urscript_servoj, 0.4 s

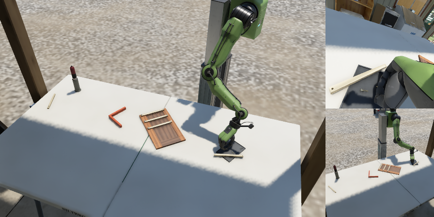R joints -16 38 78 -74 125, 263 -553 11, 14 -9 -99, -43 -90 2, 0, tips 18 38 106, 19 51 108, 7 43 69, -10 41 61. Torso joints 820. Base. Camera 594 -1592 1197, -46 61 -65, 80 59 -1
servoj([-0.2721, 0.6653, 1.3554, -1.2926, 2.1890])
rq_move(255)
set_thumb([0.018, 0.038, 0.106])
set_index([0.019, 0.051, 0.108])
set_middle([0.007, 0.043, 0.069])
set_ring([-0.010, 0.041, 0.061])
set_torso([0.820])
set_base([0.000, 0.000, 0.0000])

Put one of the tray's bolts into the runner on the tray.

servoj([-0.2867, 0.6799, 1.3920, -1.3208, 2.1996])
set_thumb([0.018, 0.040, 0.105])
set_index([0.019, 0.050, 0.106])
set_ring([-0.010, 0.041, 0.062])
set_base([0.000, 0.000, 0.0005])
